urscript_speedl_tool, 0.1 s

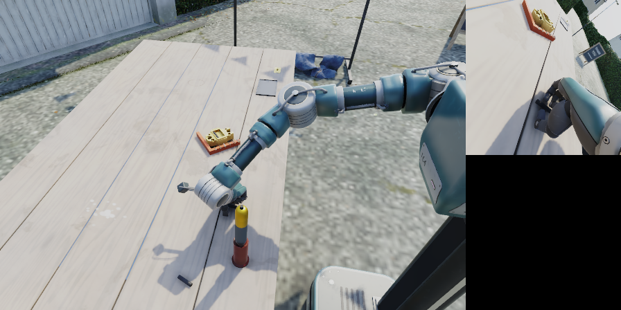R -11 781 584, 13 99 -4, 31 0 95, 10, tips 18 29 106, 17 65 108, 7 43 74, -10 40 66, -21 39 60. Base. Camera 1538, 0 69 73, 100 1 0

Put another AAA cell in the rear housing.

speedl(in_tool([0.000, 0.000, 0.000, 0.00, 0.00, 0.00]), a=5)
rq_move(245)
set_thumb([0.000, 0.020, 0.000])
set_index([0.009, -0.016, 0.004])
set_middle([0.000, 0.000, 0.000])
set_ring([0.000, 0.000, 0.000])
set_little([0.000, 0.000, 0.000])
set_base([0.000, 0.000, 0.00])
